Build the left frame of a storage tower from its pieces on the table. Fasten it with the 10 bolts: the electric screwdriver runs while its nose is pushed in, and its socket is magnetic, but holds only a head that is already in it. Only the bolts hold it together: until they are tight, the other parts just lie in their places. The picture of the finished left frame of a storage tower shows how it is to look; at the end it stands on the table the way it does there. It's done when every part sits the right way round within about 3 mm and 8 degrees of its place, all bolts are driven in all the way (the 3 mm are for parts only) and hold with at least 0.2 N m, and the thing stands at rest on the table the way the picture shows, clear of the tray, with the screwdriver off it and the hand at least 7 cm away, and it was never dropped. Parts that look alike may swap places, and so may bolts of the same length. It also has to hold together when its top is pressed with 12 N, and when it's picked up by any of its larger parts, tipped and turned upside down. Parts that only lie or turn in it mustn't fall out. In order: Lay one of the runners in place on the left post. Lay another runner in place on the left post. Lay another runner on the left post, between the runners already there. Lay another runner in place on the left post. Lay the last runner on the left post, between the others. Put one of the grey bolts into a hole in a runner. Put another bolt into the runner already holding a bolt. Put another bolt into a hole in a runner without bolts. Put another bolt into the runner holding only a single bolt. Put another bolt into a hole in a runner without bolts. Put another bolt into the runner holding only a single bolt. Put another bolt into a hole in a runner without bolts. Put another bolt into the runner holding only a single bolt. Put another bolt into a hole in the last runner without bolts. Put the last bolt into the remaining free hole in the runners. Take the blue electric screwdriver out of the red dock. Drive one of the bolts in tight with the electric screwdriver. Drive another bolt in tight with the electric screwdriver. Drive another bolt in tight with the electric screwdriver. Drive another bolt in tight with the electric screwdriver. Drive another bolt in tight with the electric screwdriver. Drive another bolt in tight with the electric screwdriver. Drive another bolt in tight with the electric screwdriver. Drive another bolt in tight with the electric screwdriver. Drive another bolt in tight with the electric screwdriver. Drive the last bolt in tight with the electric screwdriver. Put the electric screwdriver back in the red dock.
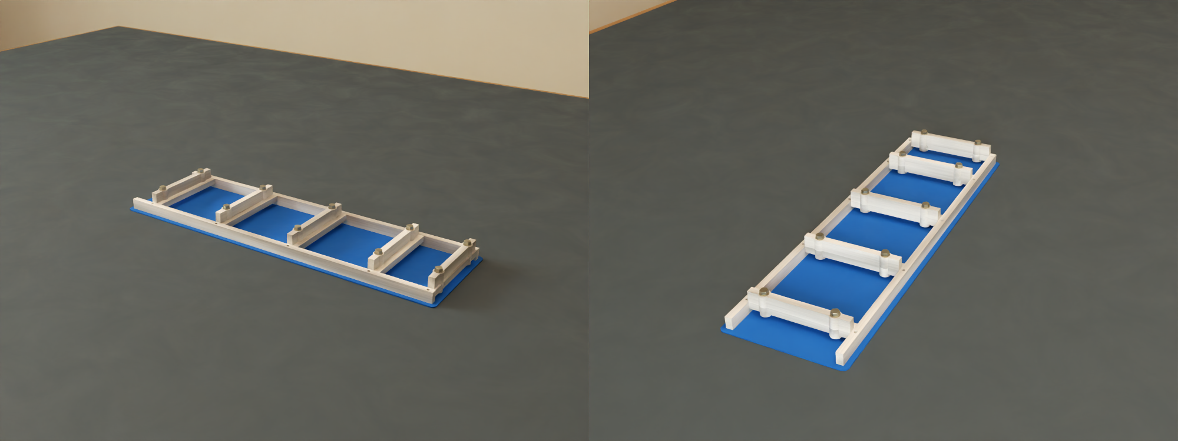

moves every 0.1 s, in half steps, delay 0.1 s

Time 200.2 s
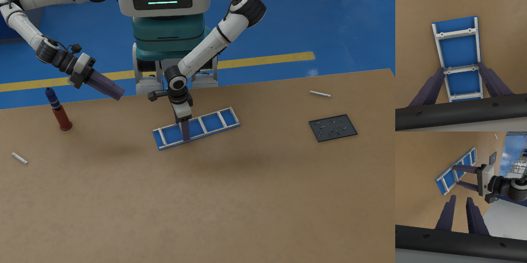C551 R417744485579557479555418485024e317698558 L465787479501600500467500594077e521676502

hold
L498500500
hold
L498500500
L496500500
hold
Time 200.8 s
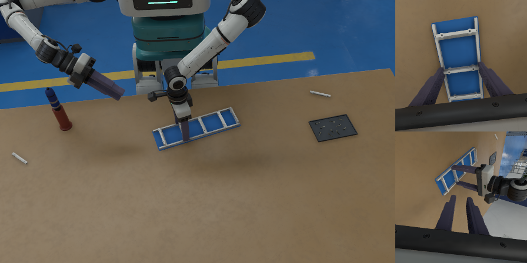C551 R417744485579557479555418485024e317698558 L465787479501600500467500594077e521676502

hold
L498500500500502500500
hold
hold
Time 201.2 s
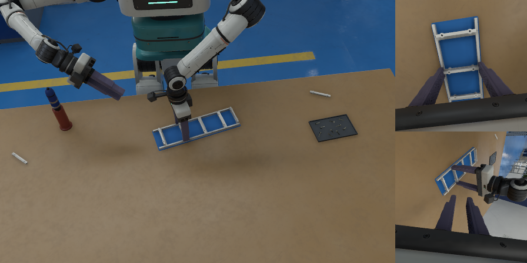C551 R417744485579557479555418485024e317698558 L465787479501600500467500594077e521676502

L500500500
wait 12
L500500500500500500514
L500500500500500500513
hold
hold
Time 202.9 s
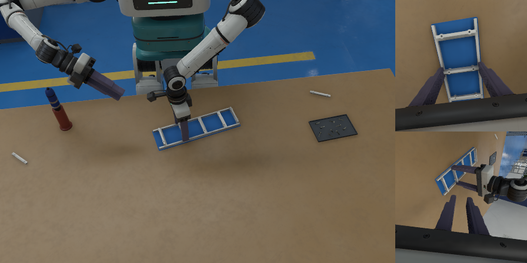C551 R417744485579557479555418485024e317698558 L465787479501600500468500595088e521676502

hold
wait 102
L500498500
R494502501502502500500 L500490500
R486502498506504501500 L500480498
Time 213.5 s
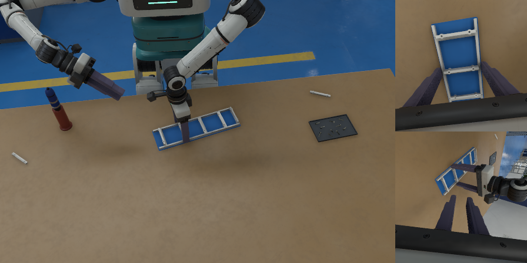C551 R417744485579557479555418485024e317698558 L465787479501600500468500595090e521676502

R471506492516510504500 L498468500
R452508484525518509500 L496460501502502502500
R433508475535524512500 L486456502503510510500
R419508470539530513503 L478448501504518519505
